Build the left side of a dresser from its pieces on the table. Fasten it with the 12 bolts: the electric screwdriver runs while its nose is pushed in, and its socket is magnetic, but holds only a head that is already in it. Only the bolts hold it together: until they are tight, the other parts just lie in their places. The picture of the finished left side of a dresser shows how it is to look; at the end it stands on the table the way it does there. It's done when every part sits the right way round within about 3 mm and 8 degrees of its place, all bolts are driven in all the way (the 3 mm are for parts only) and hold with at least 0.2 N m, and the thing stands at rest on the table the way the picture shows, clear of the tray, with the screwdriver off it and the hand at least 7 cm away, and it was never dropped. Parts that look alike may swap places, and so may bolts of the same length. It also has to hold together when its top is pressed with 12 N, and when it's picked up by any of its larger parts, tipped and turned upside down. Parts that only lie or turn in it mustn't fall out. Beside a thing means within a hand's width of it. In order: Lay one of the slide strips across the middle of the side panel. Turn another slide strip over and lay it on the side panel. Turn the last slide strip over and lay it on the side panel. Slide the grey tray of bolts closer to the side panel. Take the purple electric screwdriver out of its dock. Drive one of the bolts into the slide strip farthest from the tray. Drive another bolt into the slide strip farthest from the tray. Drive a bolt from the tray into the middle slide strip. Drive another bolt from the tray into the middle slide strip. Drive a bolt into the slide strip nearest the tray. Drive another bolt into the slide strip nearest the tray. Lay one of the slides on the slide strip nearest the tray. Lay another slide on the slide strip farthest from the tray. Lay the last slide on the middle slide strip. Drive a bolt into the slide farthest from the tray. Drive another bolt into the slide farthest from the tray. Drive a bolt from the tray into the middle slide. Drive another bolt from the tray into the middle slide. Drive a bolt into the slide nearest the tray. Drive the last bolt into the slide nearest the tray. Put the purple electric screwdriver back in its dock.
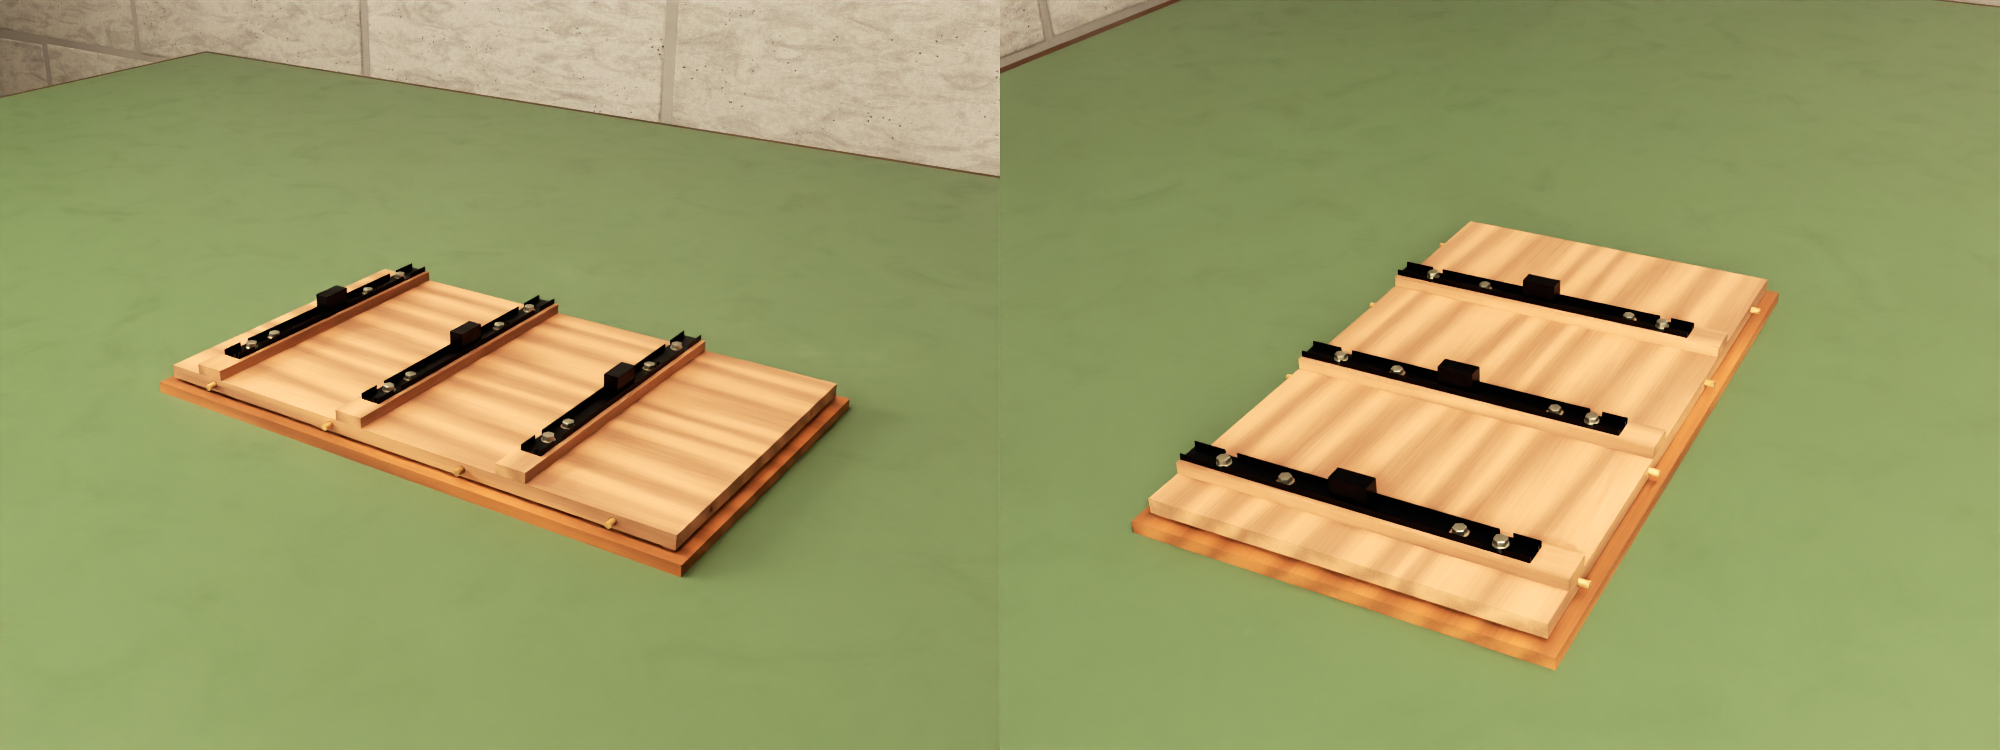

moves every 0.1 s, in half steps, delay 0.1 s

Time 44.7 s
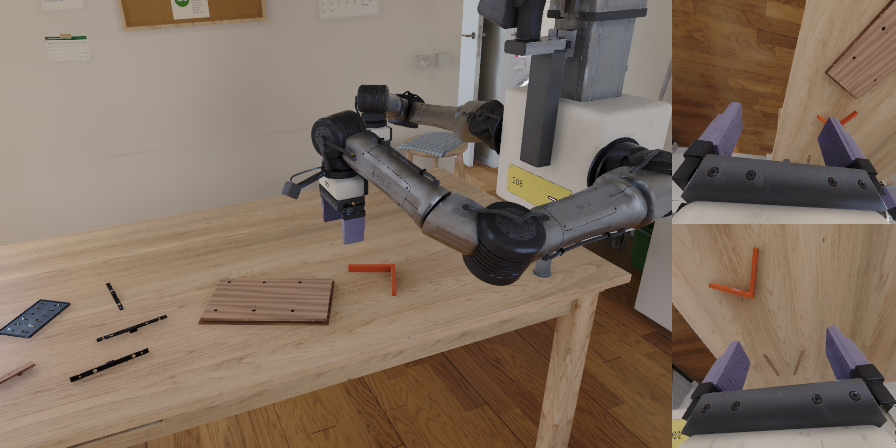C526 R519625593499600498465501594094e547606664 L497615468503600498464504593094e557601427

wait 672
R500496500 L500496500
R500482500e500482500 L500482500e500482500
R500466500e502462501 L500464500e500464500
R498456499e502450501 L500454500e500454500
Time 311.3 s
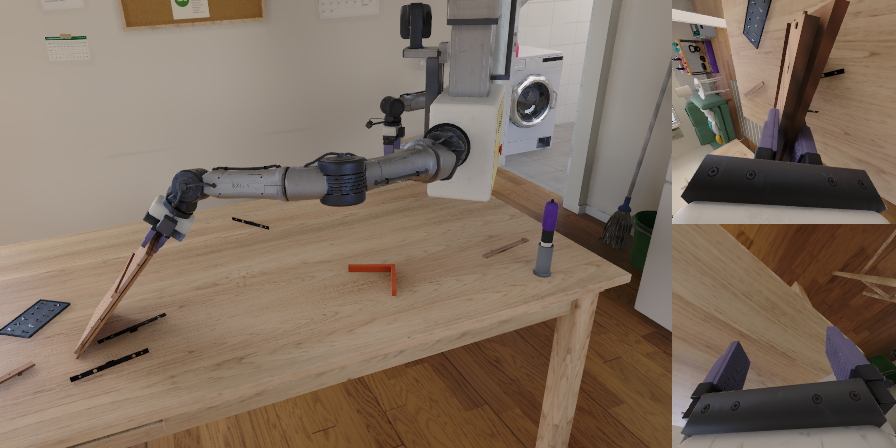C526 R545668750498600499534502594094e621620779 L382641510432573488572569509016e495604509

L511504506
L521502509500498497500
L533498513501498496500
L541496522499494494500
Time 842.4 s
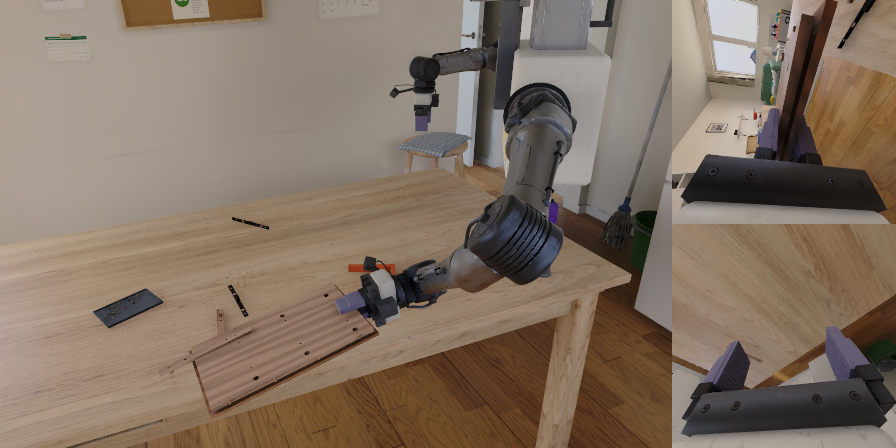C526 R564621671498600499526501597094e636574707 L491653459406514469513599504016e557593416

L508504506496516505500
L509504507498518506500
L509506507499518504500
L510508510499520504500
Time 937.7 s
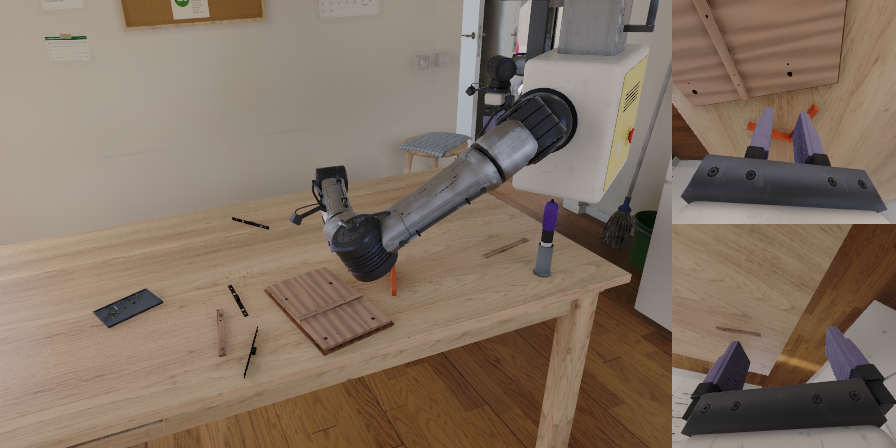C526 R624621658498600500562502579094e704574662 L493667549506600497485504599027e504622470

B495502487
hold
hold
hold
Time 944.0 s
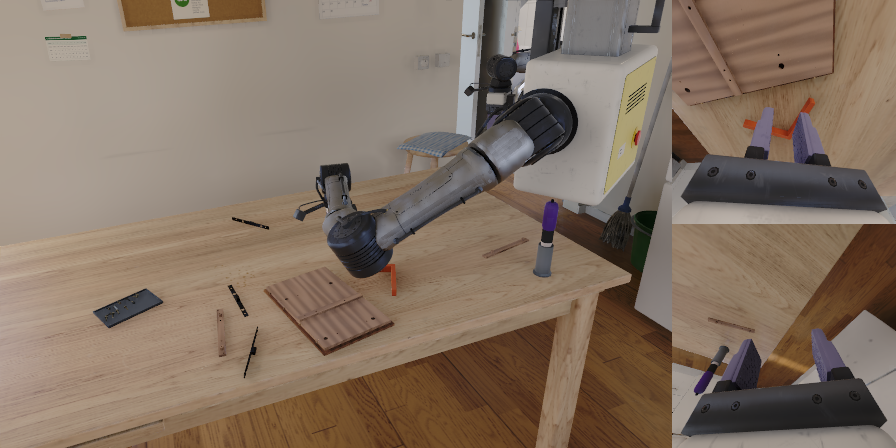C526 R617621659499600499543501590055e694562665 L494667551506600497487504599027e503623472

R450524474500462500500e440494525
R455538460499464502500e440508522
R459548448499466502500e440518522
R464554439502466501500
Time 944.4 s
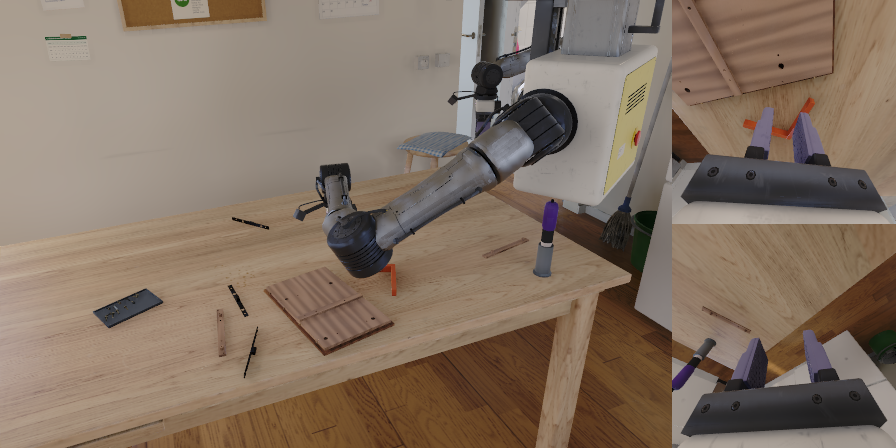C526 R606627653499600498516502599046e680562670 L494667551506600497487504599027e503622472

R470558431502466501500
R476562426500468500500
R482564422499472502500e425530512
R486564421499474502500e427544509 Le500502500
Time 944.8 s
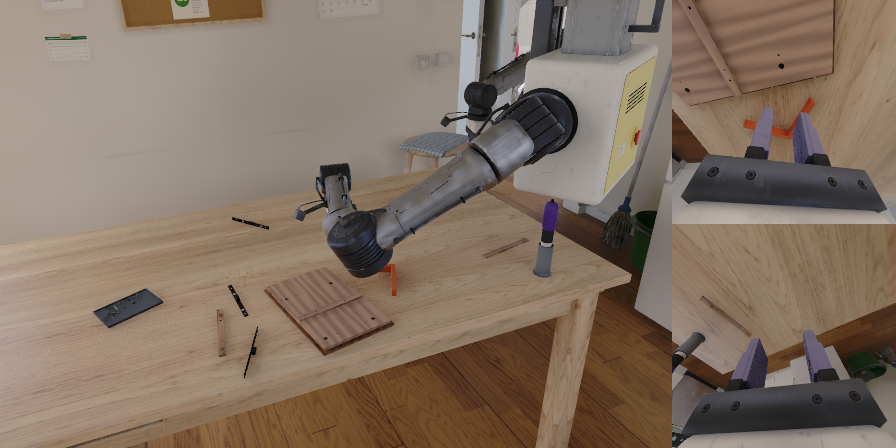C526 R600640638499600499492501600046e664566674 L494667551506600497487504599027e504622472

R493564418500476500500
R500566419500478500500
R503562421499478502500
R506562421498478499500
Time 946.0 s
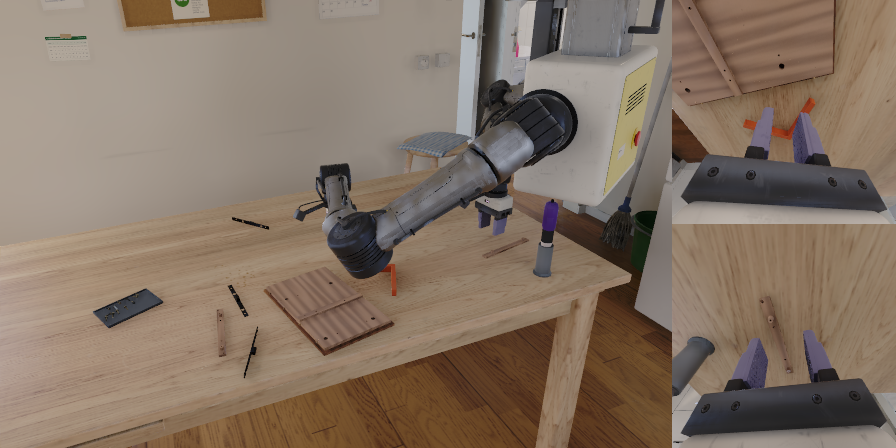C526 R604680590499600498450501587046e620605662 L494667551506600497487504599027e503623472

R505516484
hold
hold
hold
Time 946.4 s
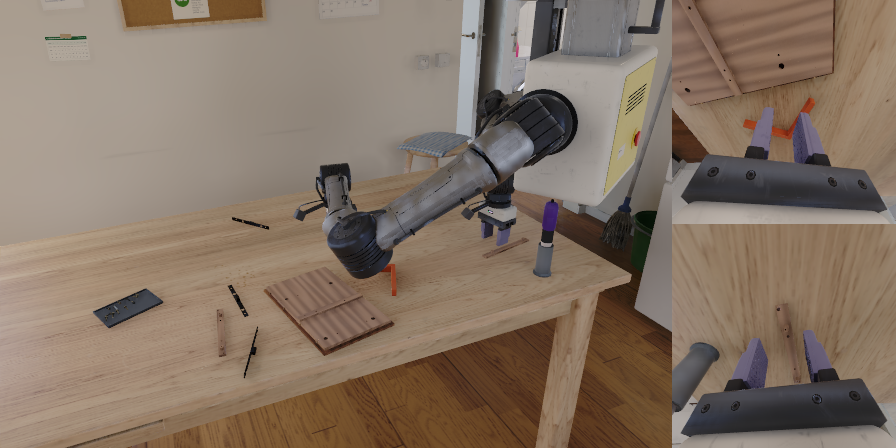C526 R605683587499600498448501585046e618607661 L494667551506600497487504599027e503623472

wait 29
R500500500500500500482
R500502500
R499506502e510510500
R499516502e523524500
R500526503500498500500e525528497
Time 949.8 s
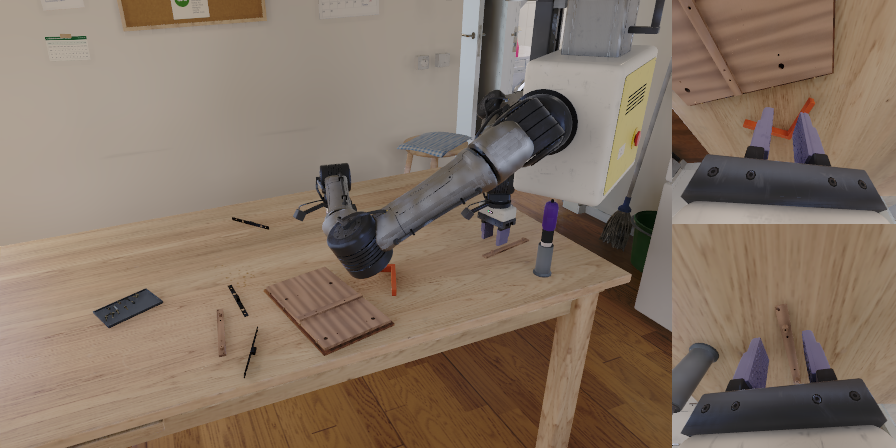C526 R604684587499600498448501585035e621610661 L494667551506600497487504599027e503623472

R503532502
R503532502
R500528503
R502518501498500499500
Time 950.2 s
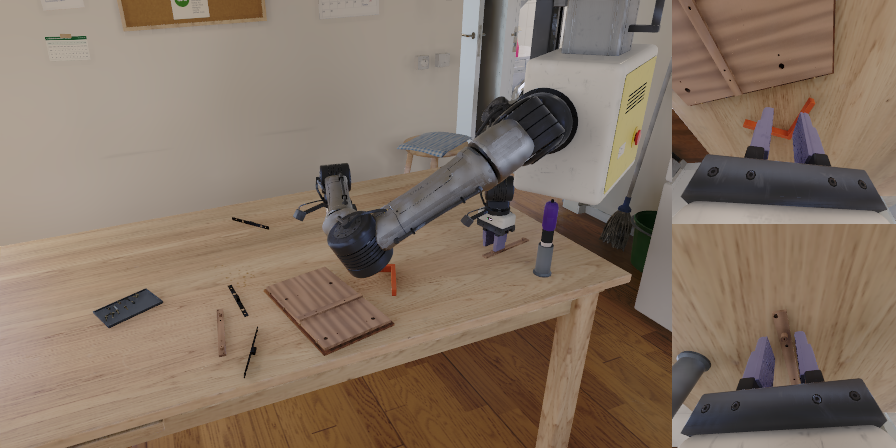C526 R605691588499600498447501585028e623614660 L494667551506600497487504599027e504622472

R499510502
hold
R500500500
hold
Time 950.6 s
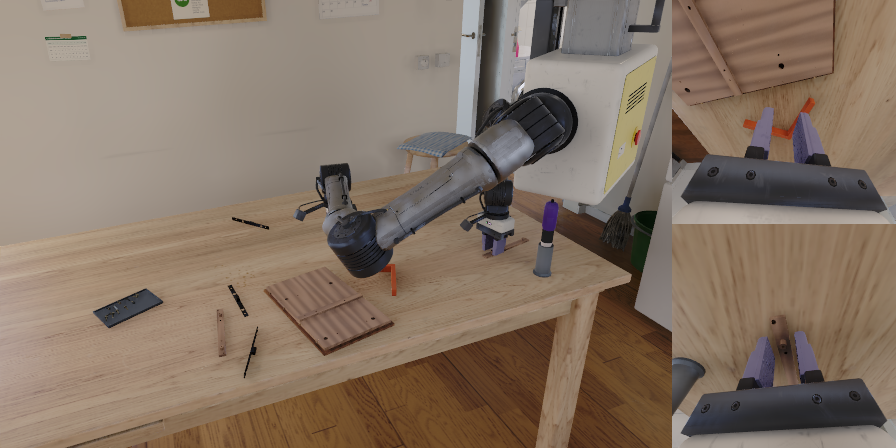C526 R605693588500600498447502585028e624614660 L494667551506600497487504599027e503622472

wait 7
R500502500
R500504500
R500506500
R501510498
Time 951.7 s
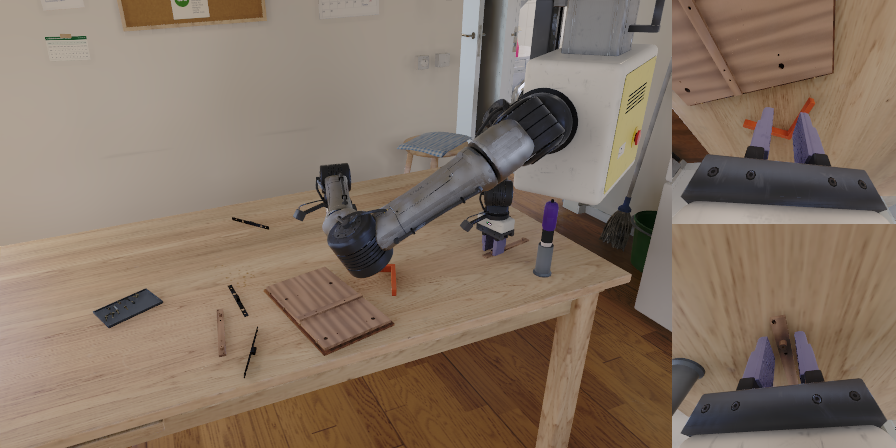C526 R605693588500600498447502585028e624615659 L494667551506600497487504599027e504622472

R503512500
R502512501
R500510500
R500508500e508512499
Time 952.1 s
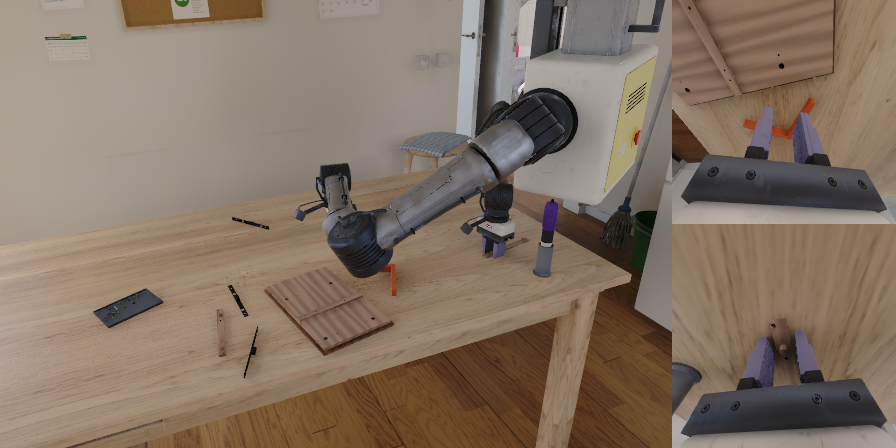C526 R605695588500600498447502585028e624616659 L494667551506600497487504599027e504622472

R500500500e500500500
hold
hold
hold
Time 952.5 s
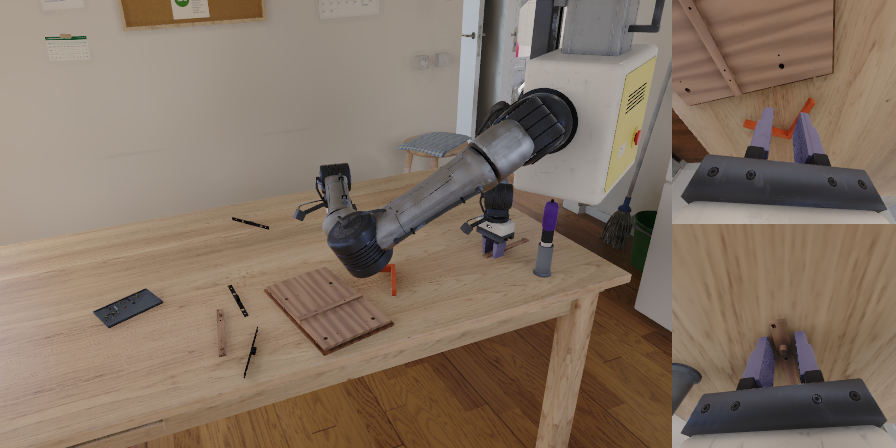C526 R605695588500600498447502585028e624616659 L494667551506600497487504599027e504622472

hold
hold
hold
R500500500500500500472
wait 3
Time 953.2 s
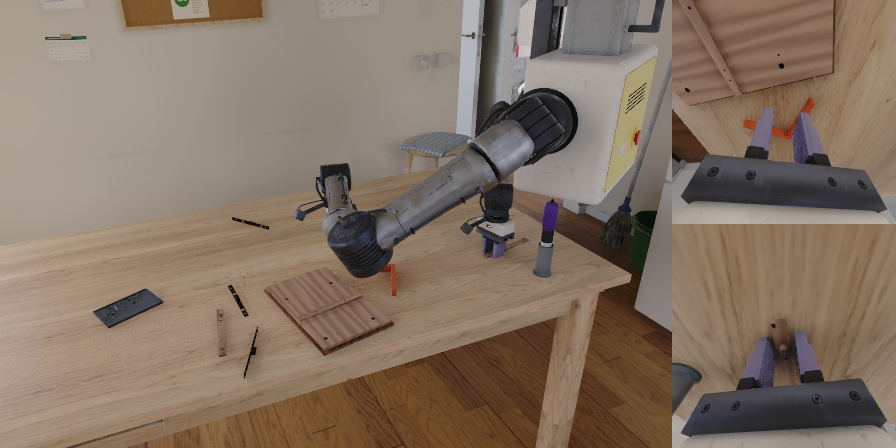C526 R605695588500600498447502585021e624616659 L494667551506600497487504599027e504622472

hold
hold
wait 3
R500496500
R500490500
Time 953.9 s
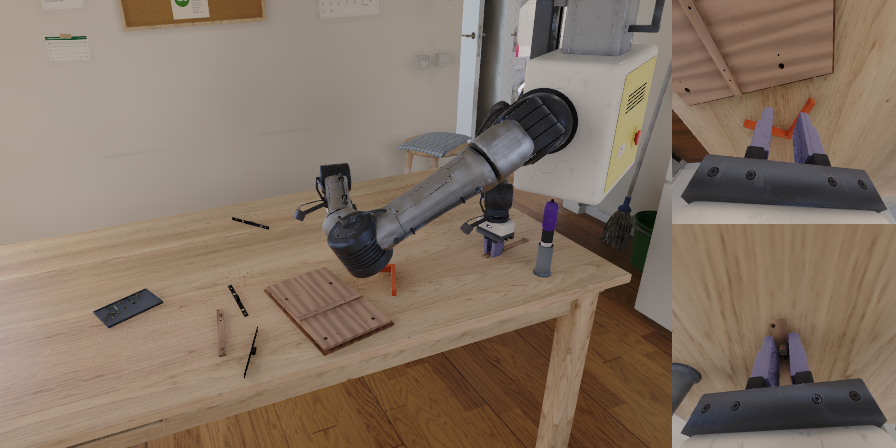C526 R605695588500600498447502585015e624616659 L494667551506600497487504599027e504622472

R500482500
R501474498
R500470500
R500472500
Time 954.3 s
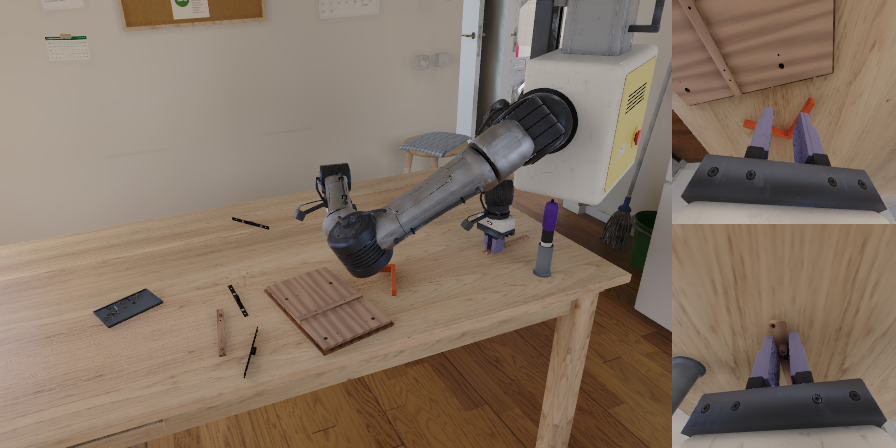C526 R605691588500600498447502585015e624613660 L494667551506600497487504599027e504622472

R500484500
hold
hold
hold
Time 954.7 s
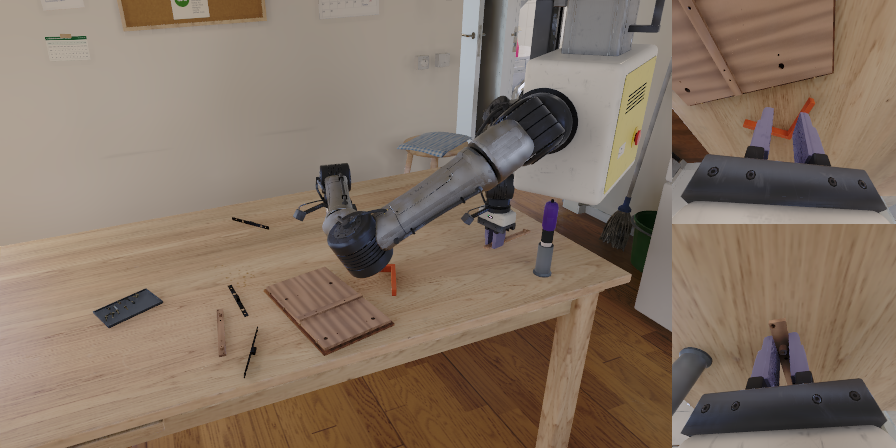C526 R605688588500600498447502585015e624612661 L494667551506600497487504599027e504622472

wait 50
L500500500500500500509
R498494499 L502500501501498498500
R497488500 L503498500501496496500
R493476502499500502500 L506496502500494490500
R488462506494500505500 L510496503501492486500
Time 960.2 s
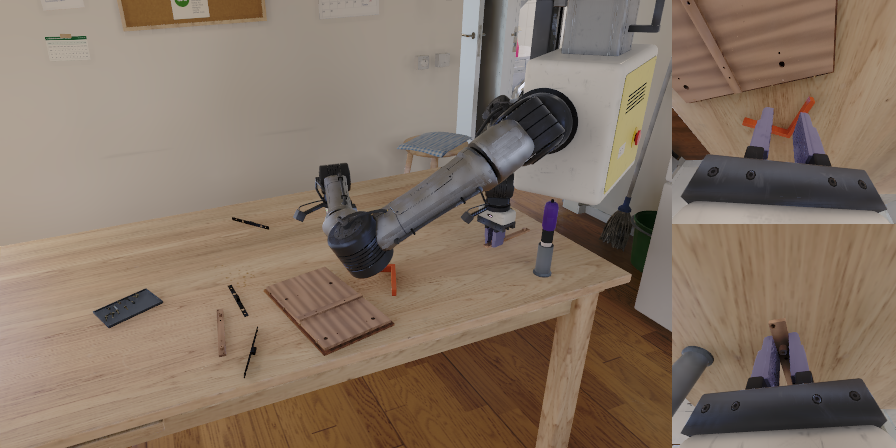C526 R604685588499600497447502585015e624611661 L495666551509600497485504599036e504623472

R479452511487502510500 L516494505501488483500
R468448518482504514500e537450531 L521492506503484480500
R460444522478506518500 L519490508503484477500
R454442523474506523500 L519490508503484477500
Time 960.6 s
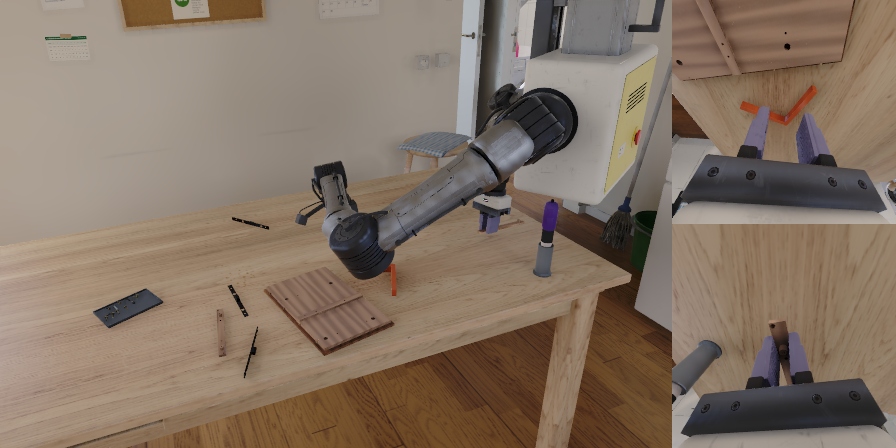C526 R598674591489598485449507586015e631601667 L499664553524597501475505597036e504624473

R452446523472506524500 L521492506503482477500
R449452524472506524500 L521494506503482477500
R448456521472506524500 L518492506503484477500
R451458518472506524500 L518490506503484477500
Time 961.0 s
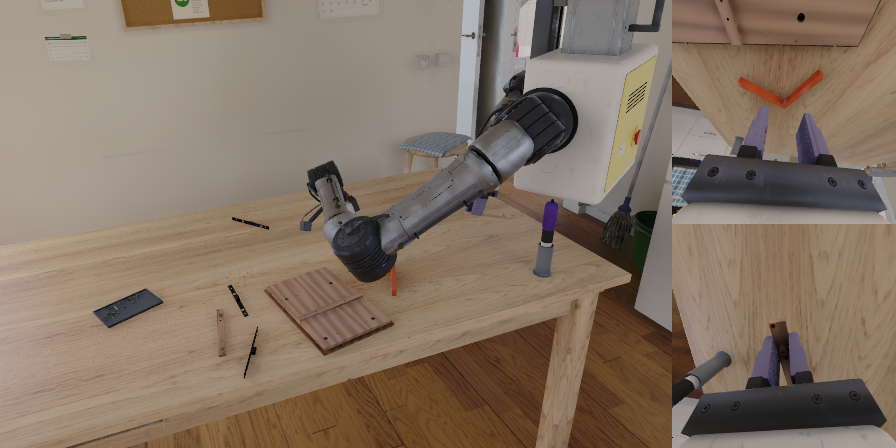C526 R587664596472590466451516586015e644594672 L503662554540591507464509593036e506626473

R453458514472506524500e534476509 L519490505502484478500
R452460513472506524500 L519490505502484478500
R451460510472506524500 L519490508503484477500
R451462508472506524500 L518490509503484477500
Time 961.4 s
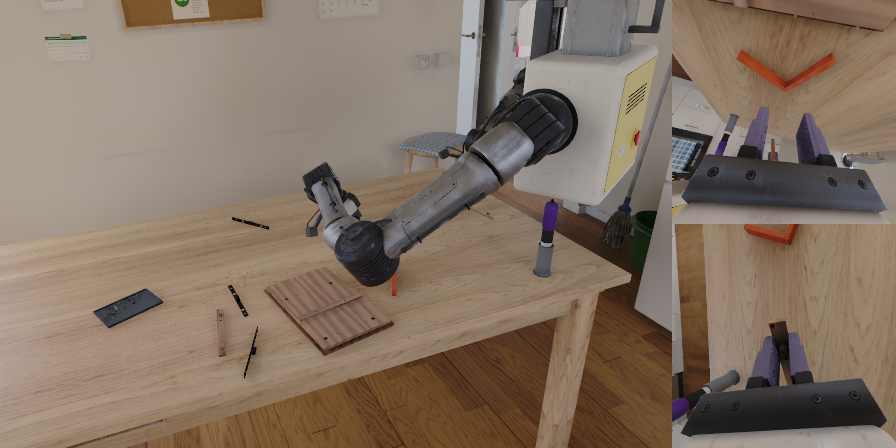C526 R577656598456575451451526583015e650590673 L508659556553583514455514588036e507628472

R452466503472506524500 L518492509503484477500
R450470499472506524500 L517490508504484478500
R451472498472506524500 L518490506504482478500
R452474496472506524500 L518490506503482477500
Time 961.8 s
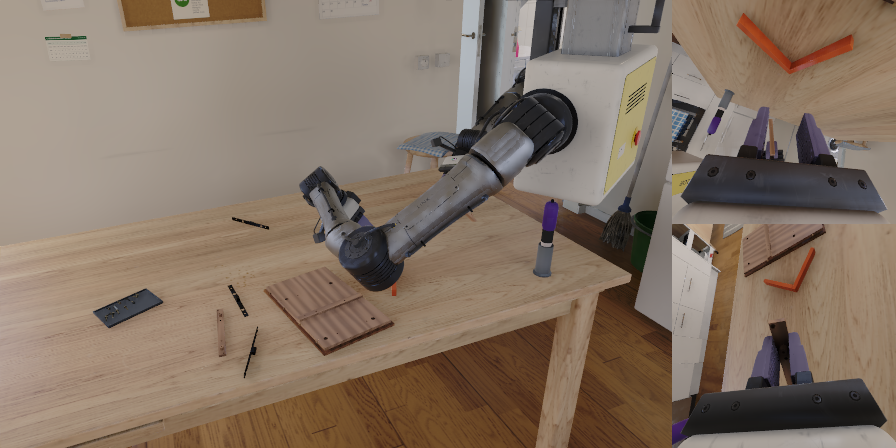C526 R566649598442554439449535579015e649590673 L512657558564573524447520583036e509631471

R455478496473506525500 L518490509503484477500
R456482494474506523500 L517490508503484477500
R459486491473506522500 L515490507502484478500
R461490488472506524500 L516490505502484478500
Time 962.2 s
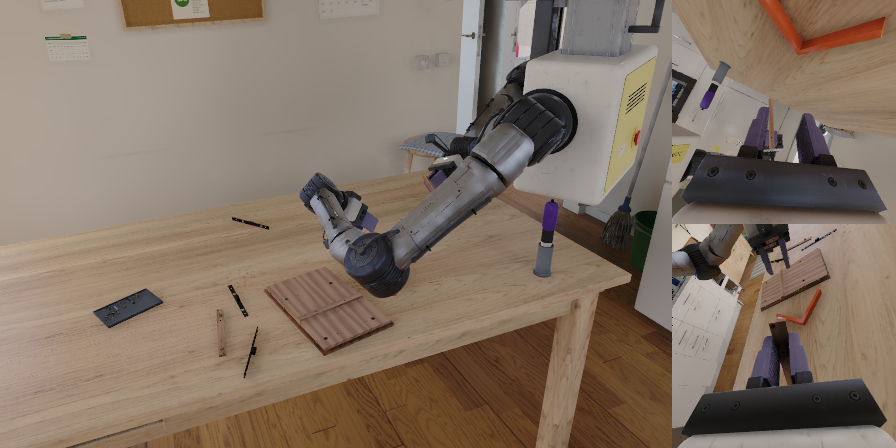C526 R556645597432530433446541574015e641588672 L515654560572561533441528576036e512634469

R462494483472506524500 L517488508503484477500
R462494483472506524500 L517490508503484477500
R464496482472506524500 L515488509504484478500
R468502480472506524500 L515488507503484477500
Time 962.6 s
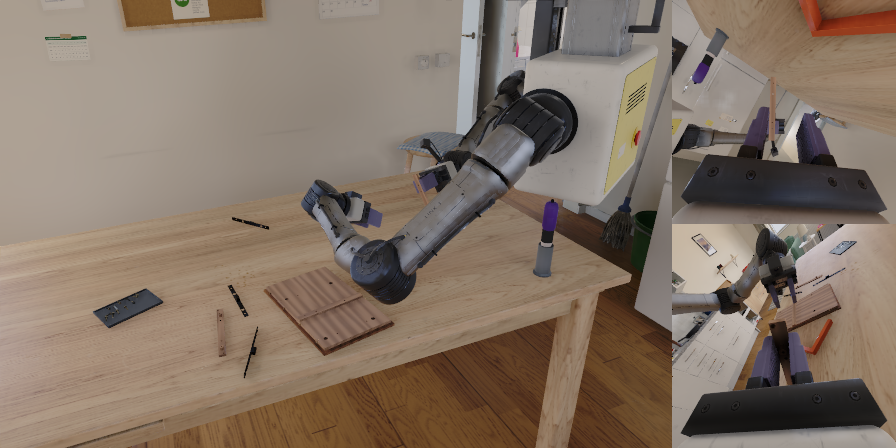C526 R548644593426503433441546567015e635598669 L519651562577547543438537570036e515637467

R471506475472508524500e470560474 L518488506503482477500
R475508473473508522500 L517490508503482477500
R476510476474506520500 L520492510503486480500
R476512482478504518500 L522496514502488484500
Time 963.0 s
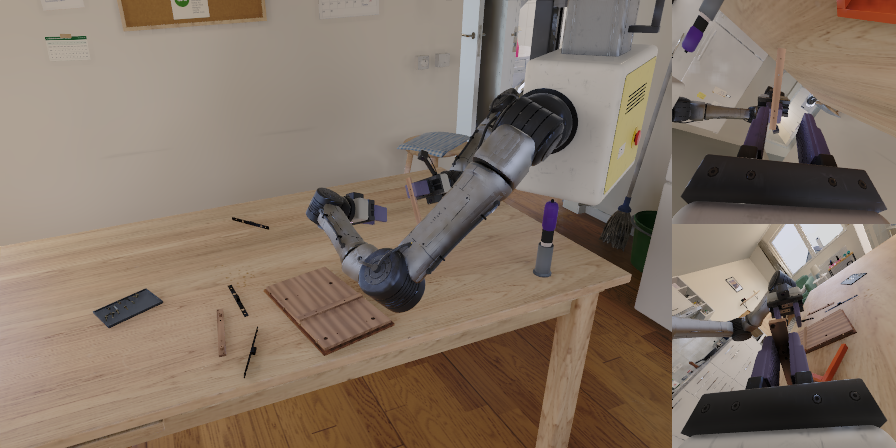C526 R542646587424478439437549560015e628611663 L522648564578534554437546563036e519640465

R480508487483504515500 L528504522501492488500
R488504493488502509500 L532512527502496494500
R494502498494502505500 L534514529
L535512527
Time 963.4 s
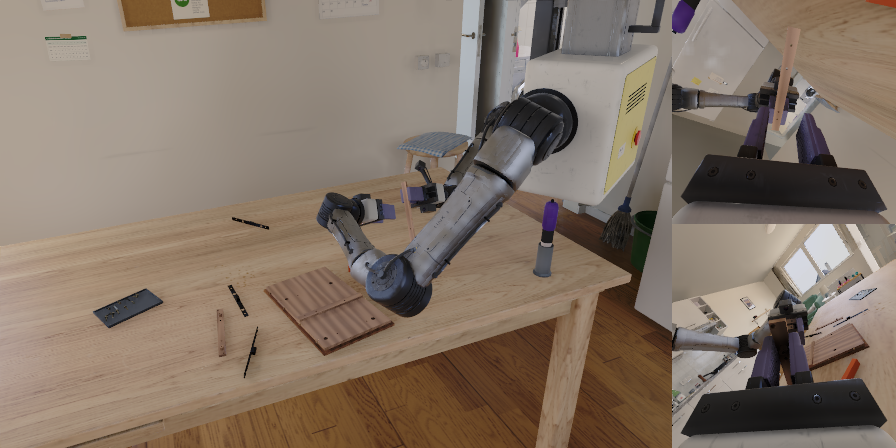C526 R538647585425466443434549557015e625617659 L529650570577529557437549561036e522644467

R500500500500500500500 L528508519
L519508512
L508504506
hold
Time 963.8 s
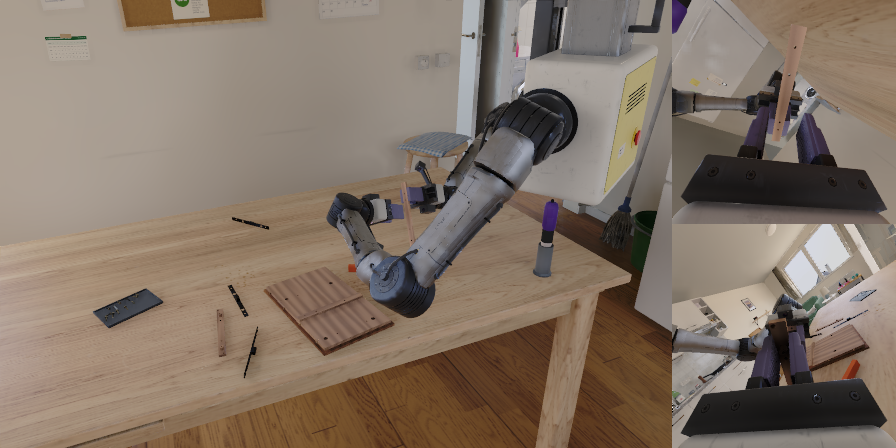C526 R539647585425466443434549557015e625617659 L533652573577529557437548561036e523645469

L500500500
hold
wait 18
L500500500498500499493
L502500501
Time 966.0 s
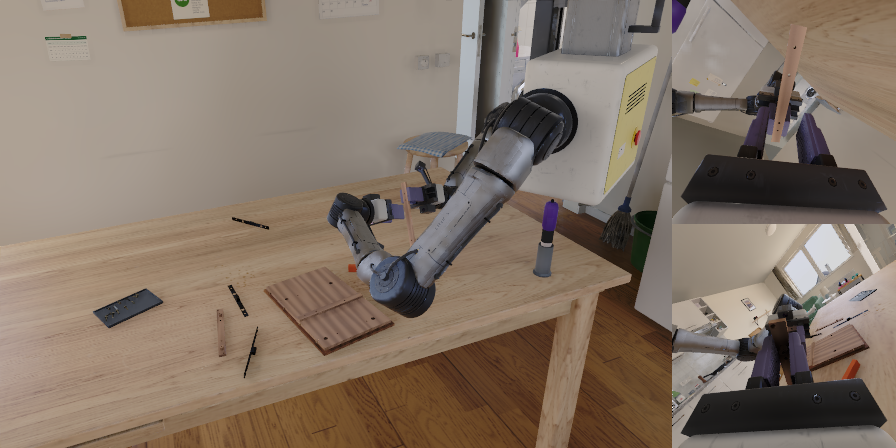C526 R538647585425466443434549557015e625617659 L533652573577529557437549560036e523645469

L506502502
L512504507
L517508514
L522510517
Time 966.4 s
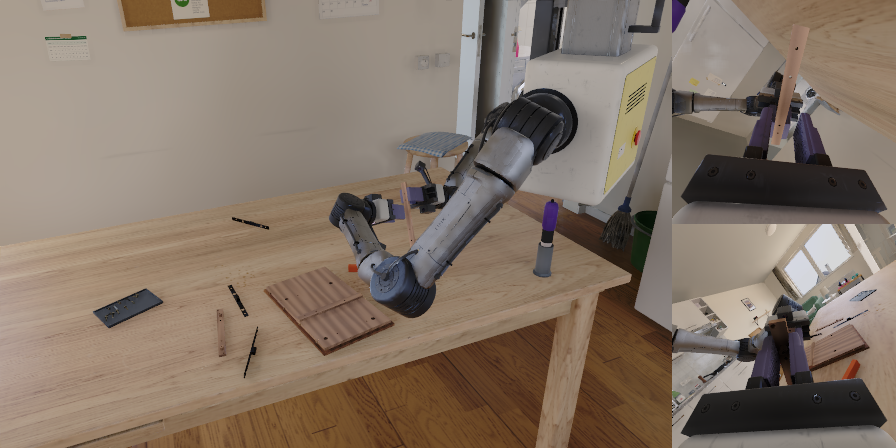C526 R538647585425466443434549557015e625617659 L535653574577529557437549560029e524646470

L525510520
L525508520
L522508517
L519506512
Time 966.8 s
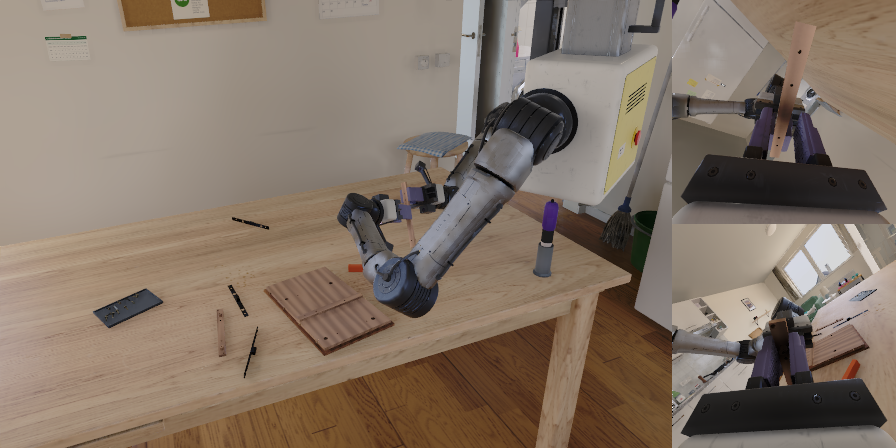C526 R538647585425466443434549557015e625617659 L541655578577529557437549560029e526648473

L514506508
L508504506
L504502505
hold
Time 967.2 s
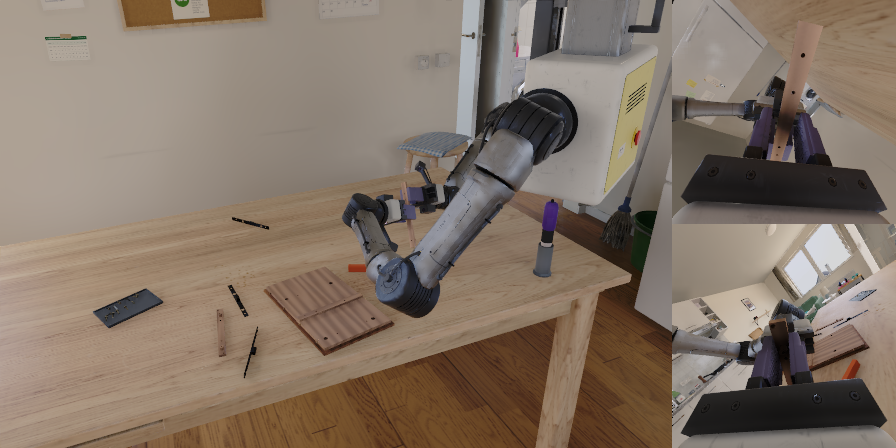C526 R538647585425466443434549557015e625617659 L543655580577529557437549560029e527649474

hold
L500500500500498500471
hold
hold
hold
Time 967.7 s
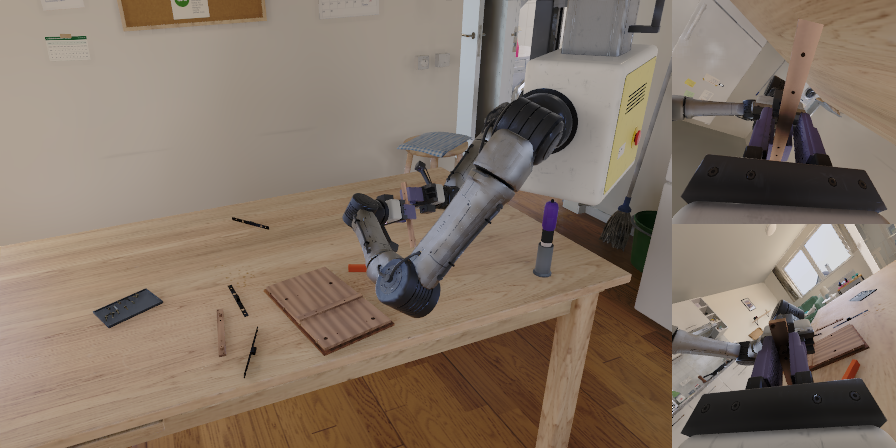C526 R539647585425466443434549557015e625617659 L543655580577529557437549560029e527649474

hold
hold
hold
hold
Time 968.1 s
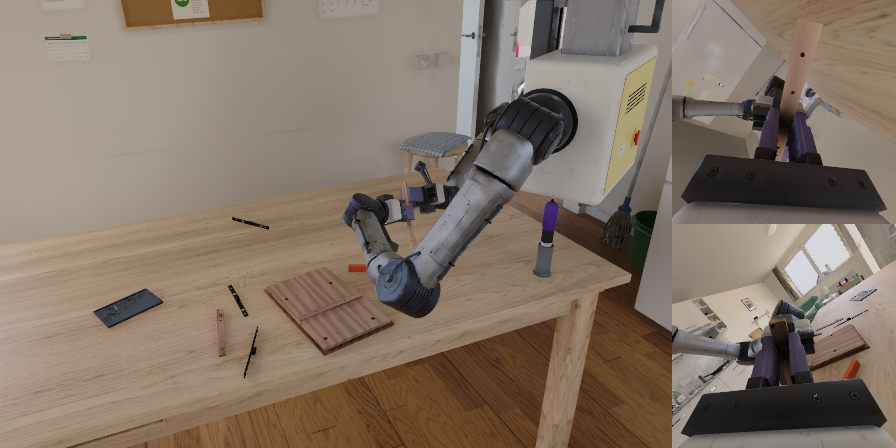C526 R539647585425466443434549557015e625617659 L543655580577529557437549560015e527649474

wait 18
R500500500500500500516
hold
hold
hold
hold
hold
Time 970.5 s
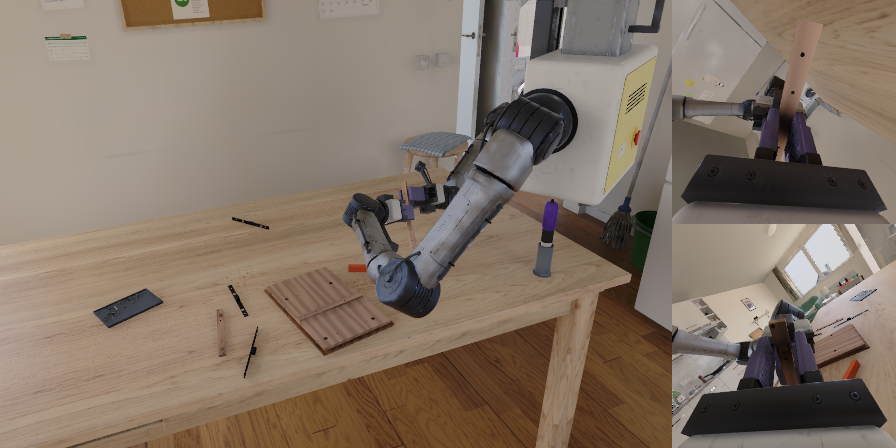C526 R539647585425466443434549557031e625617659 L543655580577529557437549560015e527649474

hold
R503502502
R506504505
R516508512
R525510520 L498500499
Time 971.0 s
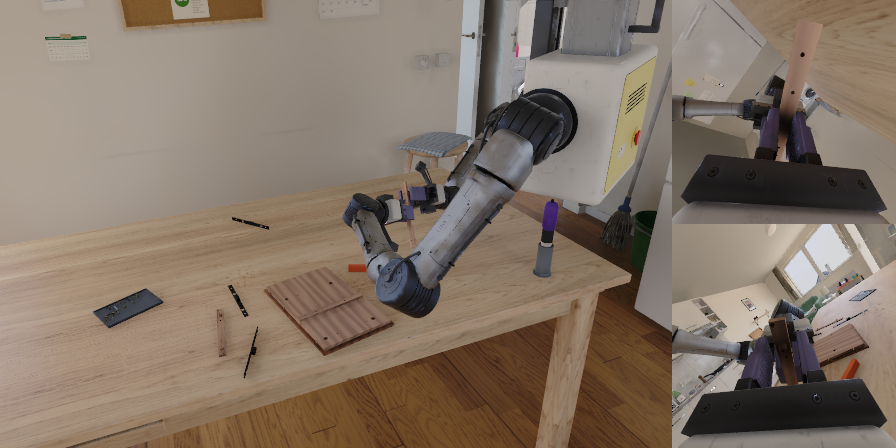C526 R539647586426466443434549557031e626617659 L543655580577529557437549560015e527649474

R532512527501500498500 L494498495
R535510533502500497515e531482519 L489496491
R530502536505502491500 L482496481500502503500
R519490538509502485500 L475498470498504506500
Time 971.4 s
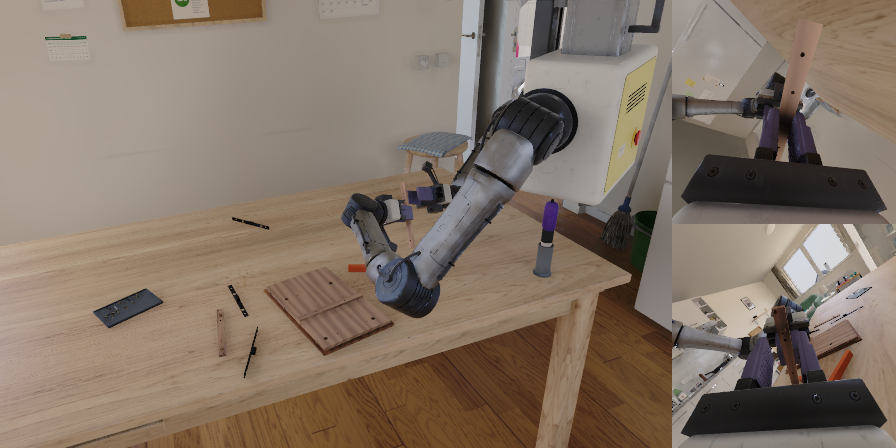C526 R546650592425468442435550557031e633614663 L541655579577529557437549560015e526648472

R508478539513502477500 L469502458495506514500
R498468542516502472500 L466506446491510521500
R494464541517504468500 L465510437492514527500
R495466539519504466500e526426525 L464516432489516530500
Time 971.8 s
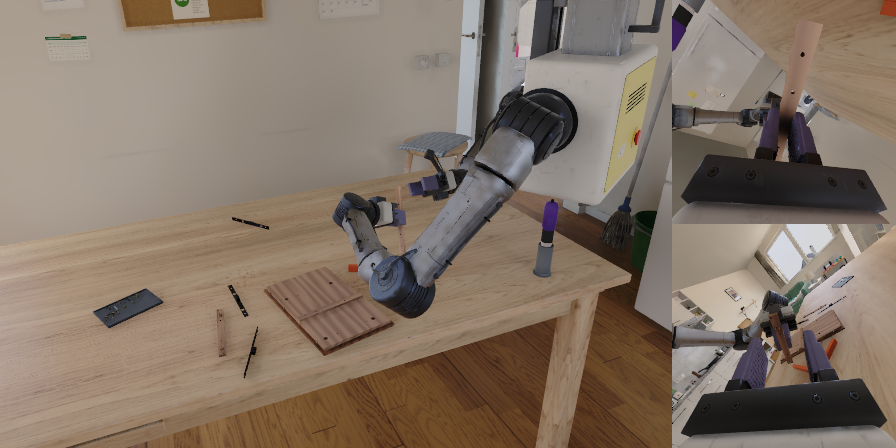C526 R548644601420488442446554564046e640601670 L535656569576541551435544562015e521642465

R502470540519502469500 L464520426487516533500
R506472541519502469500 L462520425489514534500
R508478539517504468500 L463520423489514534500
R507480536517504468500 L466520423487516533500
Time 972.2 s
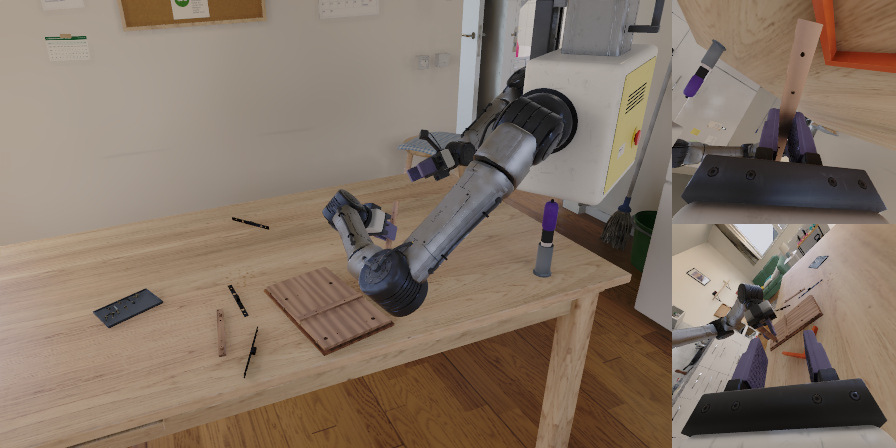C526 R549638610419516444461556573046e647587673 L527661553568562539432532566015e517632454

R510482533517504468500 L465520425487516533500
R513484533519502469500e538486504 L464518426489516534500
R518490532519502469500 L465516425489516534500
R519494530519504466500 L465514422487516533500
